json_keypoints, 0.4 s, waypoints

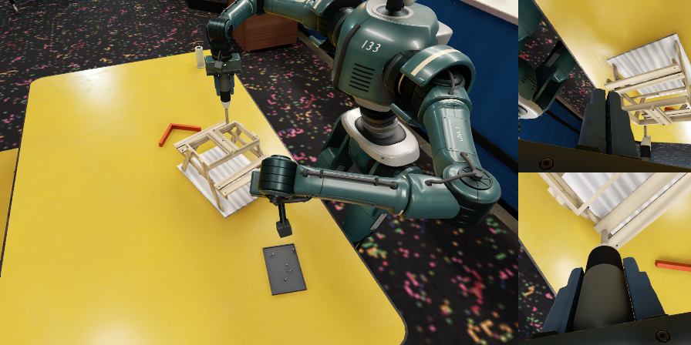R 397 -288 257, 0 1 -100, 98 -18 0, 36. L 430 243 304, -29 -51 -81, 87 -50 1, 2. Base. Camera 667 712 885, -26 -66 -70, -93 37 0
{"right": {"points": [396.4, -288.5, 377.2, 369.3, -282.8, 257.2, 424.0, -292.8, 257.2]}, "left": {"points": [464.8, 303.4, 402.1, 439.8, 237.4, 304.4, 421.1, 248.2, 304.3]}, "base": [0.0, 0.0, 0.000]}

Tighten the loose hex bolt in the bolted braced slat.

{"right": {"points": [396.1, -288.8, 374.1, 386.5, -286.8, 254.1, 406.2, -290.4, 254.1]}, "left": {"points": [465.3, 302.9, 402.0, 439.6, 237.4, 304.3, 422.3, 247.4, 304.2]}, "base": [0.0, -0.1, 0.000]}
